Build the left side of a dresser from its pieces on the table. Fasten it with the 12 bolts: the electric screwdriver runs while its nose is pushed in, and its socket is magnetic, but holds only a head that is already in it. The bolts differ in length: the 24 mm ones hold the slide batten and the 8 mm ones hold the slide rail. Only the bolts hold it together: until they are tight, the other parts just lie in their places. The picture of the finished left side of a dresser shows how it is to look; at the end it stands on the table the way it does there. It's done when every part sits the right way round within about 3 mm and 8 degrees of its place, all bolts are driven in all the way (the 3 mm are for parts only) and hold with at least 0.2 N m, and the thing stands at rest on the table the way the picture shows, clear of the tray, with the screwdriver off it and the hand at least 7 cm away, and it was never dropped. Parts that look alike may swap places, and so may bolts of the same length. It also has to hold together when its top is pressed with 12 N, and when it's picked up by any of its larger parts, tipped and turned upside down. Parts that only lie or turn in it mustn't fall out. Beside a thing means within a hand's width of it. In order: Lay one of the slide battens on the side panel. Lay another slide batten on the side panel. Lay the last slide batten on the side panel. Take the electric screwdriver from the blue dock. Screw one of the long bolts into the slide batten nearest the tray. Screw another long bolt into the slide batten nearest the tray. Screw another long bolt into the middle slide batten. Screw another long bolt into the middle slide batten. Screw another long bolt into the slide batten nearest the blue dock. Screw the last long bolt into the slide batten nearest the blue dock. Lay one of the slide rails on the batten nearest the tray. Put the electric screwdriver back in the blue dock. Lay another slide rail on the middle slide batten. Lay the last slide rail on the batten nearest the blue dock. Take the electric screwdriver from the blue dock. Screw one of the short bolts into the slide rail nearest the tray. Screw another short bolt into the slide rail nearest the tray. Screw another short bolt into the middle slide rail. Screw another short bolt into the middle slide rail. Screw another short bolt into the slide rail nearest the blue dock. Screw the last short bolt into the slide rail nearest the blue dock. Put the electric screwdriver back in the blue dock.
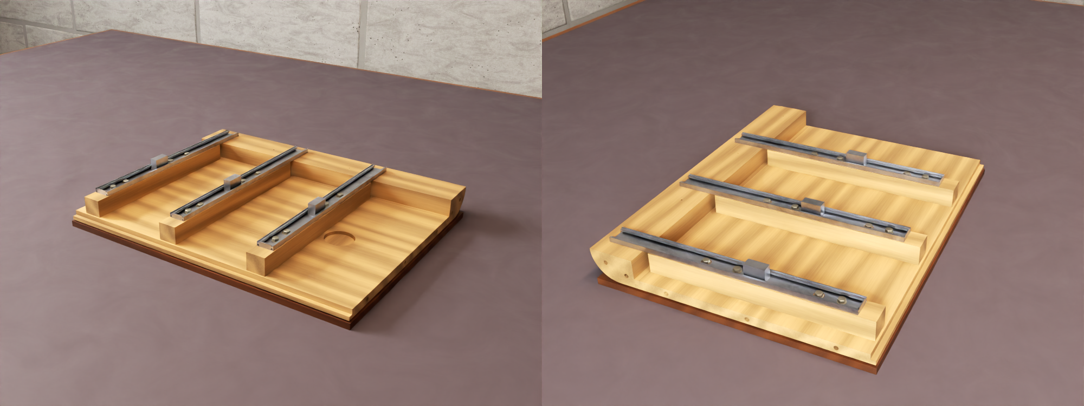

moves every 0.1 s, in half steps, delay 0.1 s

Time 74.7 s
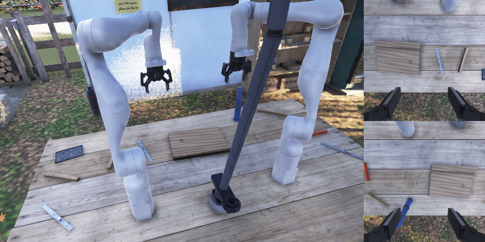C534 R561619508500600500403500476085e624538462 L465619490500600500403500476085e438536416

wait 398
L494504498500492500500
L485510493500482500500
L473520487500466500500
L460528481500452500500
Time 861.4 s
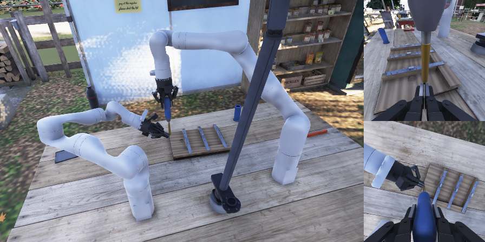C534 R473640492501600500590499544032e549562474 L470688493587549490489499401002e354634439

hold
R500500500500500500500
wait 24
R499500502
R499500502500496500500
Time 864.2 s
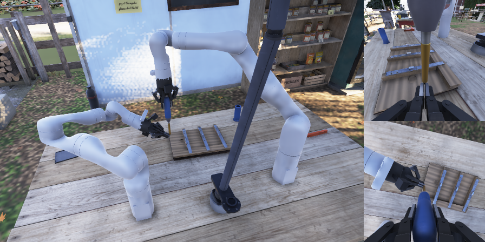C534 R473640492501600499591499542032e549562474 L470688493587549490489499401002e354634439

R499500502500492500500
hold
R500500500500504500500
hold
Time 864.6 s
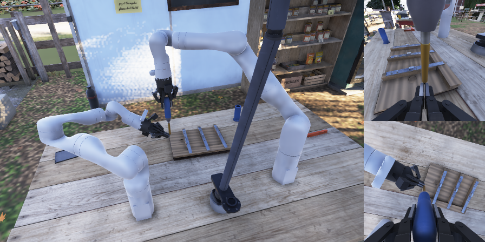C534 R473640492501600499590499544032e549562475 L470688493587549490489499401002e354634439

R500500500502504501500
hold
R498498499500500500500
hold
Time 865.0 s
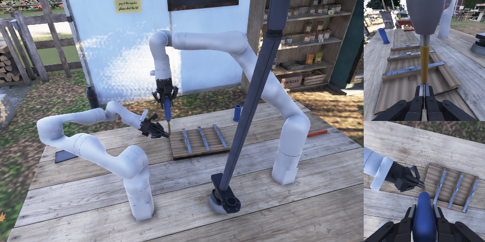C534 R473640492501600500590499543032e549562474 L470688493587548490489499401002e354634439

hold
hold
R500498500
hold
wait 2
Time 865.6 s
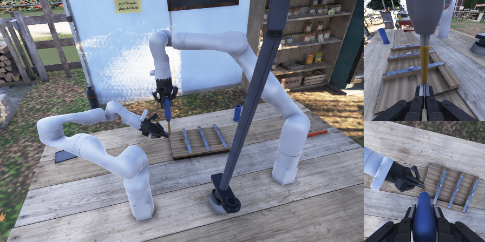C534 R473640492501600500590499543032e549562474 L470688493587548490489499401002e354634439

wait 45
L501502498500500500514
L501502498500500500508
hold
L500500500
hold
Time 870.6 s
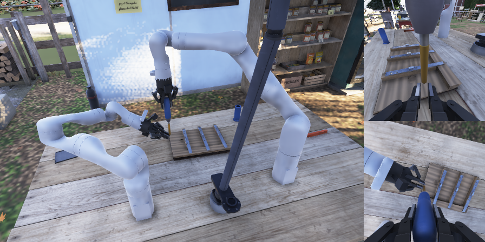C534 R473640492501600499590499543032e549562475 L470688492587548490489499401014e354634439

hold
hold
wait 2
L489500501
L474500502
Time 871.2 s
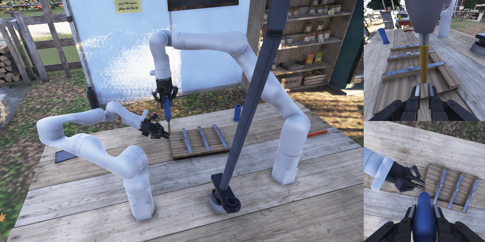C534 R473640492501600500590499543032e549562475 L469688492587548490489499401014e354634438

L453500504
L438500504499500502500e486504471
L422498503499498510500
L412492500497496518500
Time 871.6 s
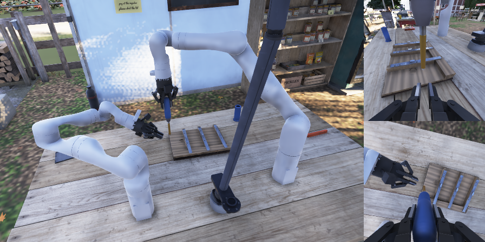C534 R473640492501600499590499543032e549562475 L456688493586551491490499401014e351633432

L404488497495494523500
L401488496494494527504
R510496501 L396486497493494529500
R524494503 L394486496493492529500e505432472
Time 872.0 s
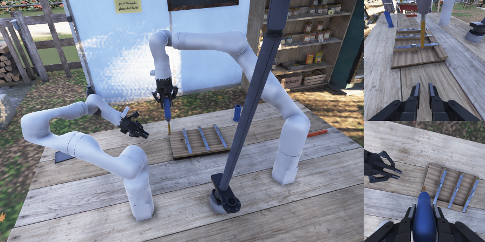C534 R474640492501600499590499543032e549562475 L435685492575566492496493400018e350617425

R549492509 L395490494493492529500
R572496512 L397494493495492530500
R589496516 L397496493495492530500
R596496514 L395500492495490530500
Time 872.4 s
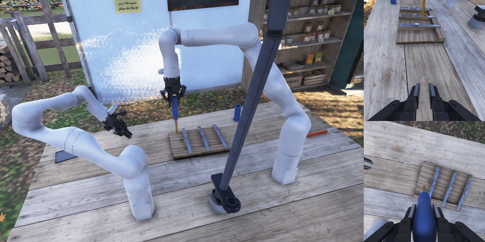C534 R488640495501600500590499543032e563553474 L412683491560580494504489401018e352604419

R600500515 L397500493495490528500
R599506519 L397500493497490529500e511462485
R595514519 L399504495497490530500
R587518517 L399508495497490530500
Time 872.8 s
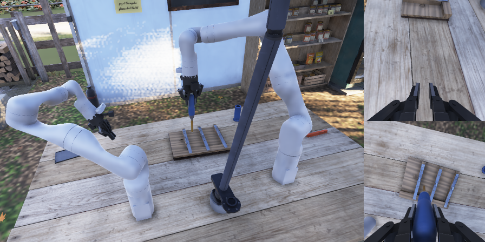C534 R509642498500600500590500543032e580544471 L390684489543590496515489402018e355595415

R567528513 L401510496499490529500
R543536509 L398508497499490529500
R522536505 L398510497499488529500e509482492
R510528503 L401514496501488530500
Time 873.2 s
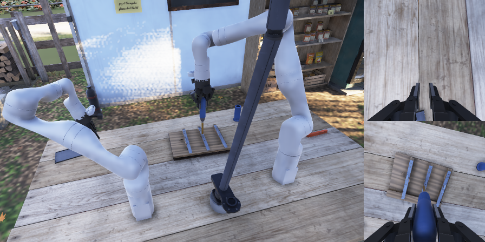C534 R520649501501600499590499543032e586542470 L368685488523597498525492403018e357590414

R502514501 L398518491501488530500
R500504500 L402518490502490528500
L421526492502492521500
R498498499 L443536495501494517500e494512500
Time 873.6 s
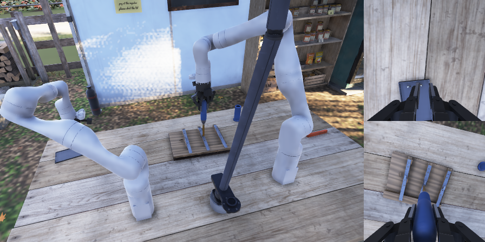C534 R520651501501600500590499543032e586542470 L348690486505600499533498406018e357588412

L469548499501496511500
L487554500
L498550499
L502538501
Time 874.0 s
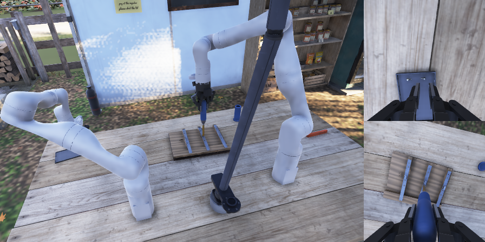C534 R520651501501600500590499543032e586542470 L343700486501600499535499406018e355593413

L499522502
L502516501
L501508503
L500508500
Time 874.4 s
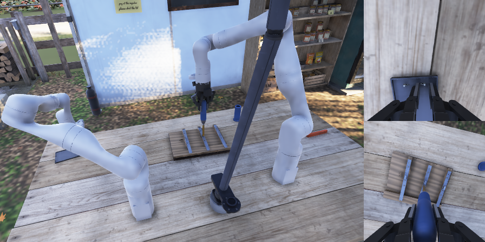C534 R520651501501600499590499543032e586542470 L343704486500600500535500406018e354595414

L500506500
L500504500
L500502500
L500502500
hold
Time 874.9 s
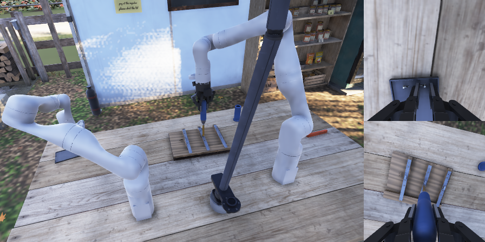C534 R520651501501600499590499543032e586542470 L343705486500600500535500406018e354595414

L500504500
hold
hold
hold
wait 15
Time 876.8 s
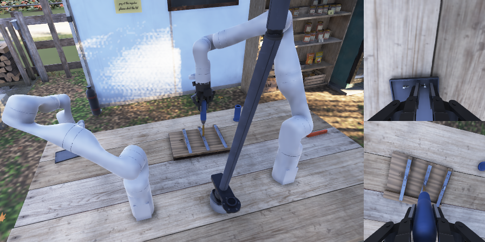C534 R520651501501600499590499543032e586542470 L343705486500600500535500406018e354595414

hold
hold
hold
hold
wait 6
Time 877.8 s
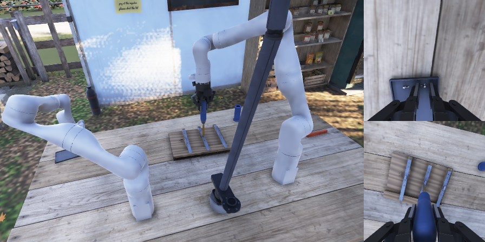C534 R520651501501600499590499543032e586542470 L343705486500600500535500406018e354595414

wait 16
R499502502
R501504503
R501506503
R501504503
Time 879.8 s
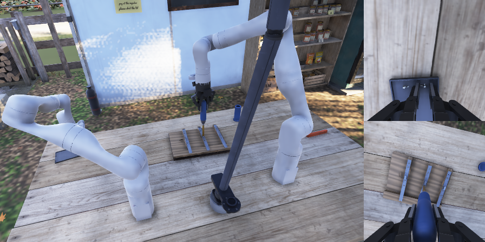C534 R520652501501600499590499543032e585543471 L343705486500600500535500406018e354595414

R500504500
R501504498
R501504498
R502504501
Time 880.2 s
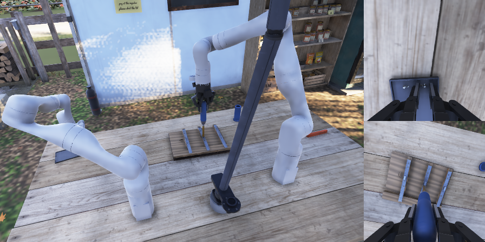C534 R520653501501600499590499543032e585543471 L343705486500600500535500406018e354595414

hold
hold
hold
hold
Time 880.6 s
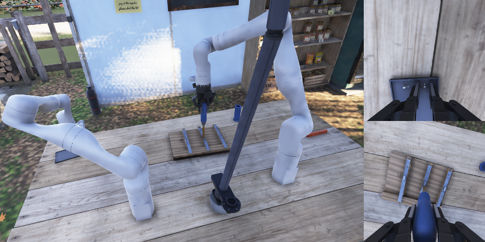C534 R520654501501600499590499543032e585543471 L343705486500600500535500406018e354595414

hold
hold
hold
hold
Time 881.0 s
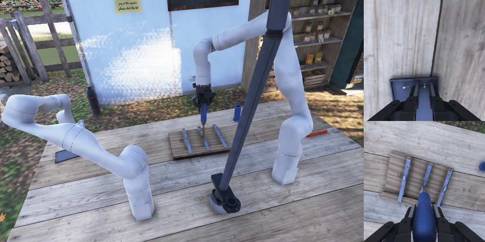C534 R520654501501600499590499543032e585543471 L343705486500600500535500406018e354595414

hold
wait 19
R498500499
hold
R499502497
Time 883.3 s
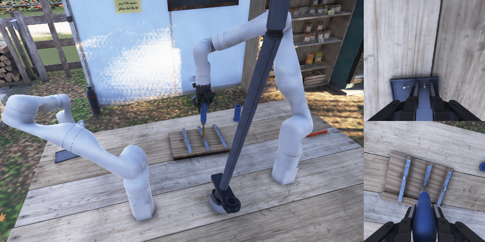C534 R520654501501600499590499543032e585543471 L343705486500600500535500406018e354595414

hold
R500500500
hold
hold
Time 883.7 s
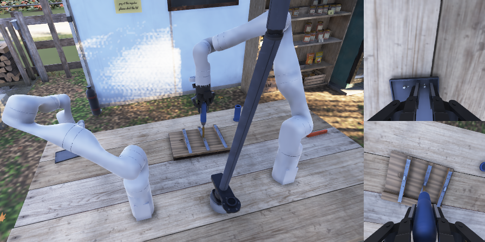C534 R520654501501600500590499543032e585543471 L343705486500600500535500406018e354595414

hold
hold
hold
hold
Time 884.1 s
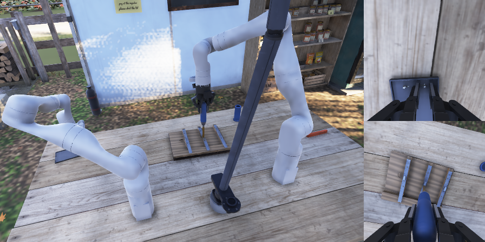C534 R520654501501600500590499543032e585543471 L343705486500600500535500406018e354595414

hold
hold
hold
hold
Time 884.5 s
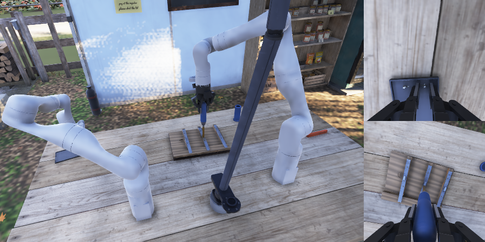C534 R520654501501600500590499543032e585543471 L343705486500600500535500406018e354595414

hold
hold
hold
hold
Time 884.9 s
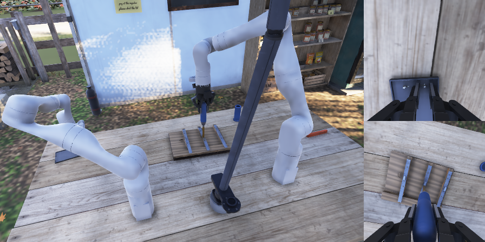C534 R520654501501600500590499543032e585543471 L343705486500600500535500406018e354595414

hold
hold
hold
hold
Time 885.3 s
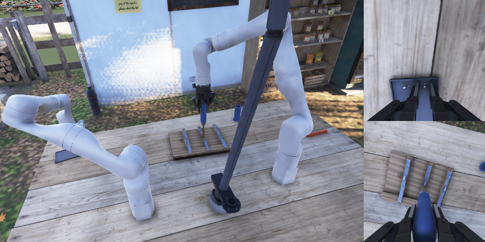C534 R520654501501600500590499543032e585543471 L343705486500600500535500406018e354595414

hold
hold
hold
hold
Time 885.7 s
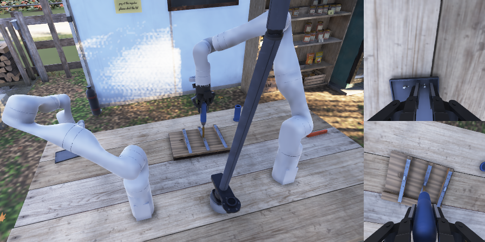C534 R520654501501600500590499543032e585543471 L343705486500600500535500406018e354595414

hold
hold
hold
hold
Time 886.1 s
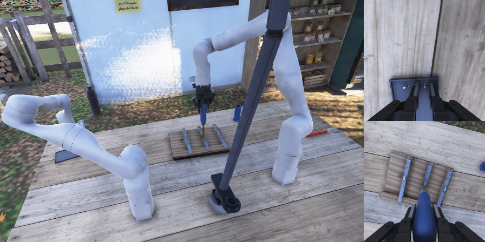C534 R520654501501600500590499543032e585543471 L343705486500600500535500406018e354595414

hold
hold
L500504500500500500491
R500502500
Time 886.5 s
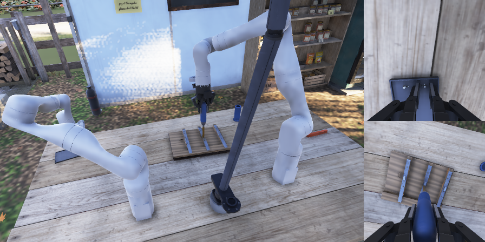C534 R520654501501600500590499543032e585543471 L343705486500600500535500406018e354595414

R500506500
R500512500
R500514500
R501512498
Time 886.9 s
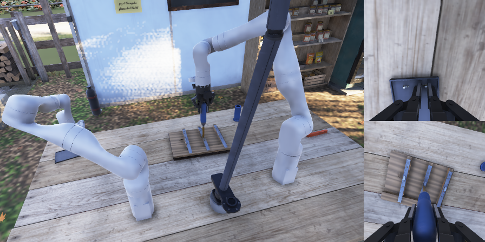C534 R520655501501600500590499543032e584543472 L343705486500600500535500406011e354595414

hold
L500498500
R500510500 L500490500500498500500
L500486500500490500500
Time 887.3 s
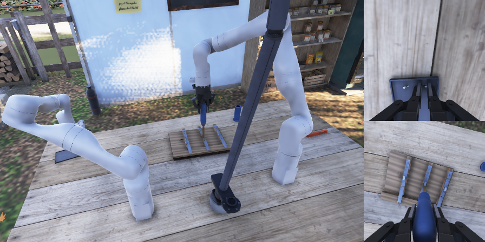C534 R520655501501600500590499543032e584543472 L343704486500600500535500406011e354595414

L500488500500480500500
L501498498500470500500e502496501
R503510499 L498502499500466500500
L498502499500464500500
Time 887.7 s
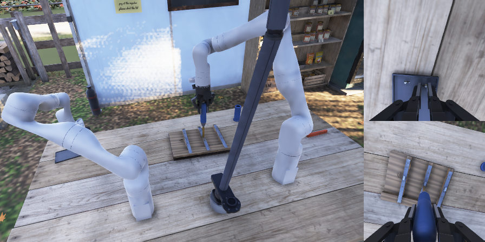C534 R520656501501600500590499543032e584543472 L343703486500600500553500415011e355593414

R501510498 L500500500500464500500
R500510500 L502498501500464500500
R500512500 L500498500500464500500
L500498500500464500500
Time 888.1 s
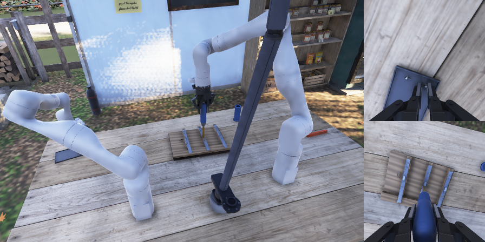C534 R520656501501600500590499543032e584543472 L343703486500600500574500433011e357590416

L498500499500464500500
L501500498500464500500e504494501
L500498500500464500500
L500498500500464500500
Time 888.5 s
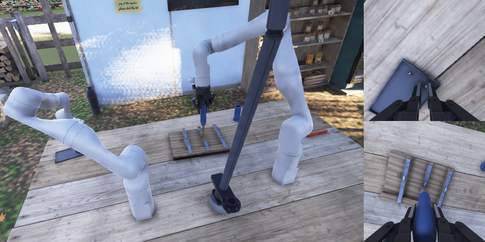C534 R520656501501600500590499543032e584543472 L343703486500600500590499456011e358589417

L500500500500464500500
R503510499 L502500501500464500500
L501500498500462500500
L499498497500462500500
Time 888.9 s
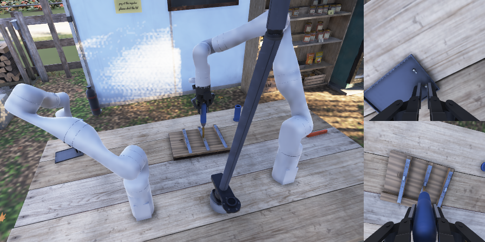C534 R520656501501600500590499543032e584543472 L343703485501600500598499483011e360586418

R500510500 L498500499499464502500
L500500500500464500500e505494504
L500502500500464500500
L497502497500464500500
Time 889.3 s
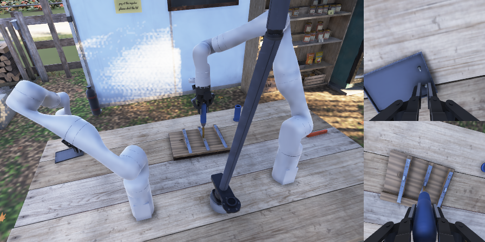C534 R520656501501600500590499544032e584544472 L343703485500600500599500511011e361584419

L502500501500466500500
L498498499500472500500
L500500500500478500500
L498502499500486500500
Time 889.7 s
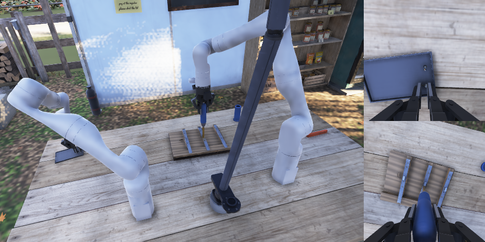C534 R520656501501600500590499543032e584543472 L343703485500600500595500532011e363583421

L502506501500494500500
L500510500
L502512501
hold
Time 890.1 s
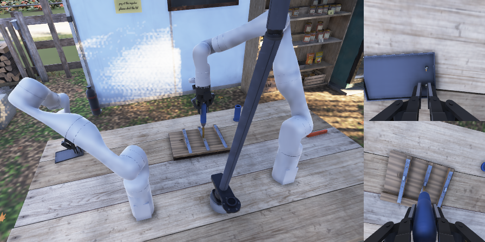C534 R520656501501600500590499543032e584543472 L343705485501600500594500535011e363583422

L500502500500500500507
hold
hold
hold
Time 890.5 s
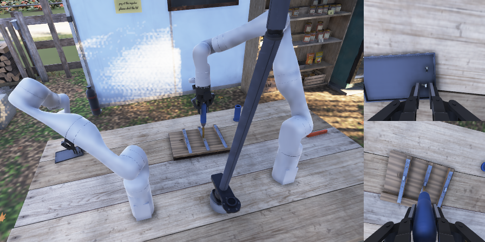C534 R520656501501600500590499543032e584543472 L343704485500600500594500535018e363583421

hold
hold
hold
hold
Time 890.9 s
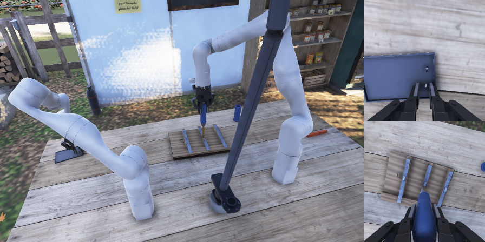C534 R520656501501600500590499543032e584543472 L343704485501600500594500535018e363583421

hold
hold
hold
hold
